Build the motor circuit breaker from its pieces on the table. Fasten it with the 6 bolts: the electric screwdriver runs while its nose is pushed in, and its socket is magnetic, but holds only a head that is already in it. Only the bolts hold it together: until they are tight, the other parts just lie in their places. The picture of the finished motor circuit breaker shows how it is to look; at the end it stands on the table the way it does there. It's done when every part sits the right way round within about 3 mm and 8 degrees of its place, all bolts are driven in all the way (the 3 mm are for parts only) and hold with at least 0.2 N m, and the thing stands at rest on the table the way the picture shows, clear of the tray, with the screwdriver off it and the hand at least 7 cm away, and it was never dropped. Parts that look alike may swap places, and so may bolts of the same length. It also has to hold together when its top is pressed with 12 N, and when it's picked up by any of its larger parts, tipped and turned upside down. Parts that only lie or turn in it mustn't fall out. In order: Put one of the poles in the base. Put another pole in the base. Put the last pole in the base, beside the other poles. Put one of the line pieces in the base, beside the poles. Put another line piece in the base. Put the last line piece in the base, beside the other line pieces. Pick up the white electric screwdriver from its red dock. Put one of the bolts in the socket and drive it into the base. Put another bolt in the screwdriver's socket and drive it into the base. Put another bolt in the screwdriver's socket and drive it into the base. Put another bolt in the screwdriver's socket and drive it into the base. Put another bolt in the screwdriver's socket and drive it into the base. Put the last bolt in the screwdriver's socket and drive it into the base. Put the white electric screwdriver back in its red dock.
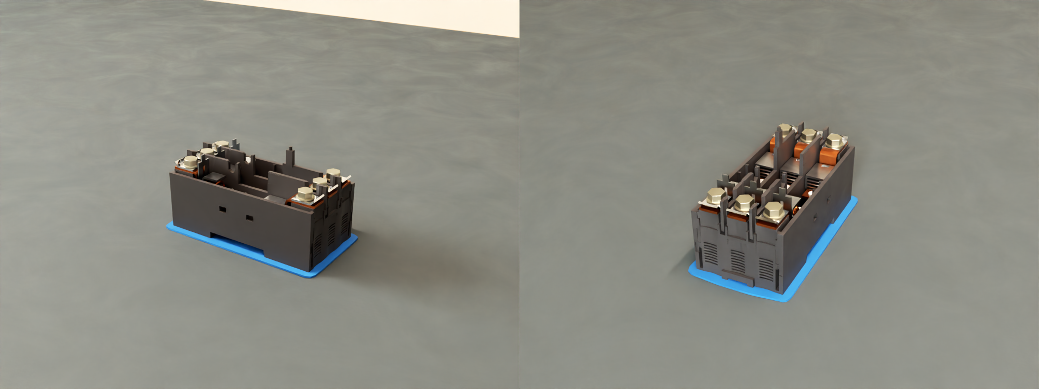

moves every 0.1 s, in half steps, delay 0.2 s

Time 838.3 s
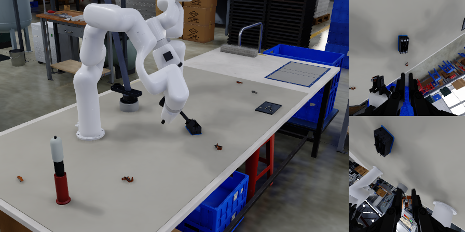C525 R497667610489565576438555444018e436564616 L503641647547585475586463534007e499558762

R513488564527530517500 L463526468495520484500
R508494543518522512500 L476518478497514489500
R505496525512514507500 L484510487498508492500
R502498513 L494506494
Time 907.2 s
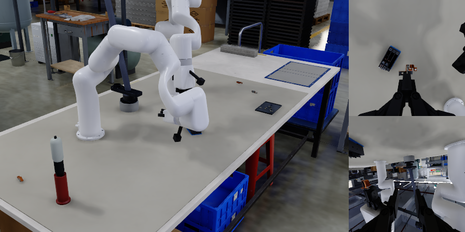C525 R494661604458527587409491459033e460584604 L514661633506598481439488422000e505560742

L510538528512430511500
L509538525510432510500
L506538526509438509500
L506530522507448508500
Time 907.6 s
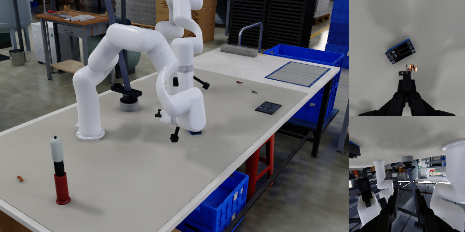C525 R492661603458527587409491459033e459583604 L516669639505600492488493401000e506561739

R500500500 L505524516507458508500
L504518514504472505500
L502510508504484502500
L500504504502492501500
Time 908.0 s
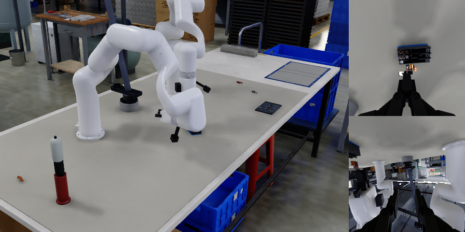C525 R492661603458527587409491459033e459583604 L517675643501600499524499403000e507562736

L500500500
hold
hold
hold
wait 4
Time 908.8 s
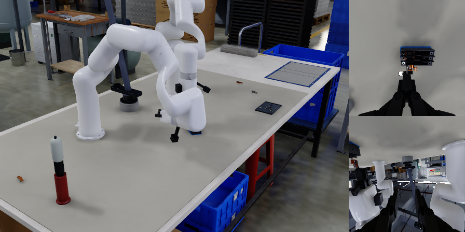C525 R492661603458527587409491459033e459583604 L518676644500600500529500404000e507562736

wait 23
L498504499
L498506499501500503500
L498510499
L501508498
L500510500
L500508500
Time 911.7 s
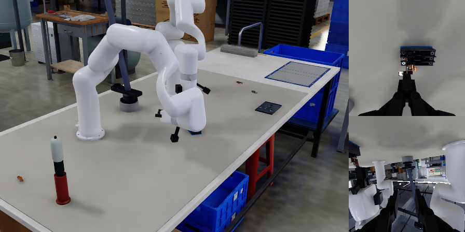C525 R492661603458527587409491459033e459583604 L517677644499600500529500404000e508562735

L499510502
L500510500
L502508501
L502506501
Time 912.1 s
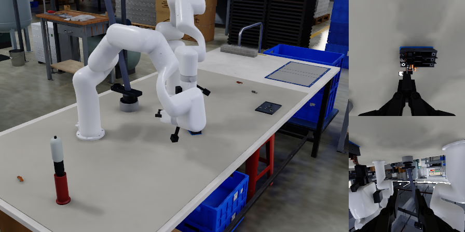C525 R492661603458527587409491459033e459583604 L517679644499600500529500404000e508563734

L503504499
L502504501
L503504499
L501504498
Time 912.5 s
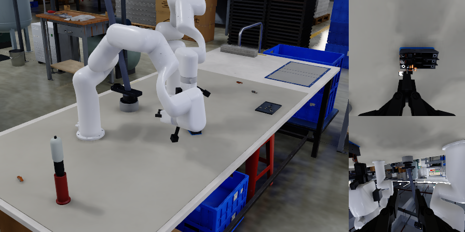C525 R492661603458527587409491459033e459583604 L517681644499600500529501404000e508563733

L500506500
L498506499
L498508499
L500506500
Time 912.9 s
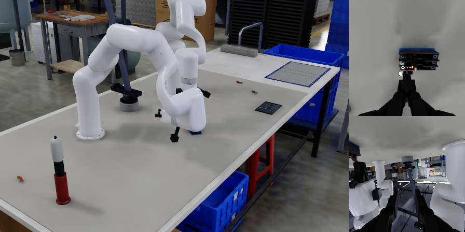C525 R492661603458527587409491459033e459583604 L518681644499600500529500404000e509563732

hold
L502504501
hold
L500500500
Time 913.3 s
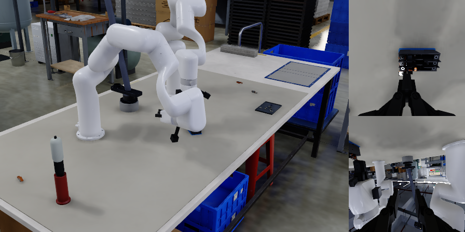C525 R492661603458527587409491459033e459583604 L518683644499600500529500404000e509563732

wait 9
L500502500
hold
L501502503501500503500
L500502504
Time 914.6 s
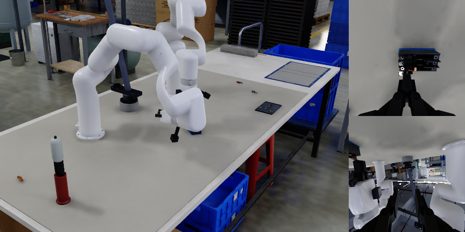C525 R492661603458527587409491459033e459583604 L518683644499600500529500404000e509563732

hold
L496502503
hold
L499502502
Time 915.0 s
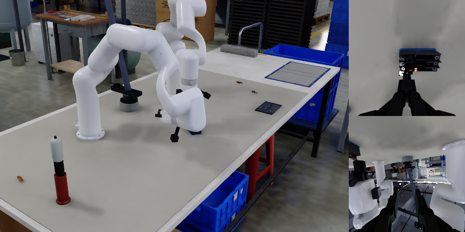C525 R492661603458527587409491459033e459583604 L518683644498600500529501404000e509563732

hold
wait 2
L501500498
L502500496
hold
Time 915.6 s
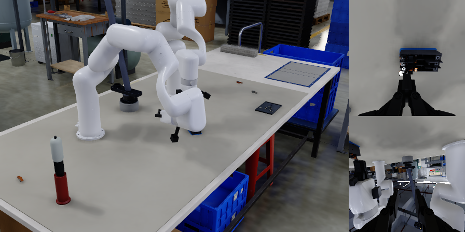C525 R492661603458527587409491459033e459583604 L518683644498600500529501404000e509563732

L501500498
L500502500
hold
L500502500
